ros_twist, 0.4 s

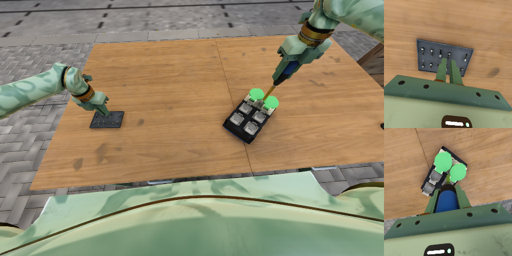R 486 -360 241, 1 -1 -100, 0 -100 1, 36. L 525 379 47, 1 0 -100, -13 -99 0, 9. Base. Camera 142 -6 561, 45 -4 -89, -9 -100 0

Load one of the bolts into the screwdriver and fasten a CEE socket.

right_twist: {linear: {x: -0.002, y: 0.001, z: -0.040}, angular: {x: 0.00, y: 0.00, z: 0.00}}
right_gripper: {position: 0.026}
left_twist: {linear: {x: 0.000, y: 0.000, z: 0.000}, angular: {x: 0.00, y: 0.00, z: 0.00}}
left_gripper: {position: 0.010}
cmd_vel: {linear: {x: 0.000, y: 0.000}, angular: {z: 0.000}}
